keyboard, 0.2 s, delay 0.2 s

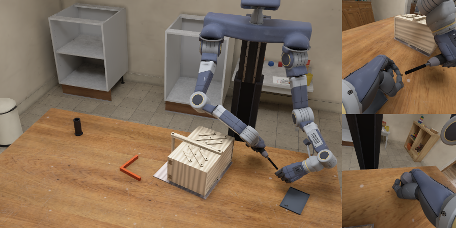R 434 1169 1510, -14 96 26, 81 -4 59, 0, tips 35 64 103, 20 39 67, 5 37 67, -9 33 63, -22 31 60. L 539 1164 1323, -30 78 56, 88 0 47, 0, tips 18 -39 106, 19 -51 108, 7 -44 65, -10 -42 57, -22 -41 52. Base. Camera 1230, 1 53 85, 100 -2 0

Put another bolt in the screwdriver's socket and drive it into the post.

L> a1 r1 w3 e1
